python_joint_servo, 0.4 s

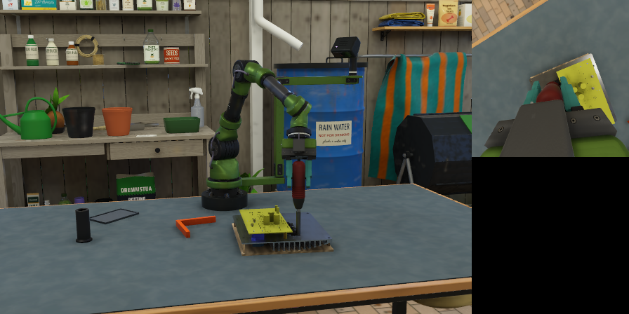R joints -24 24 -5 91 -31 54 32, 502 123 186, 40 -12 -91, -31 -95 0, 40. Camera 1863 -316 510, -97 19 -17, 19 98 -1
arm.servo_j([-0.412, 0.411, -0.087, 1.593, -0.547, 0.949, 0.567])
arm.gripper.move(0.040)

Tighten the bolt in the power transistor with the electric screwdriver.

arm.servo_j([-0.414, 0.410, -0.089, 1.597, -0.549, 0.947, 0.573])
arm.gripper.move(0.000)
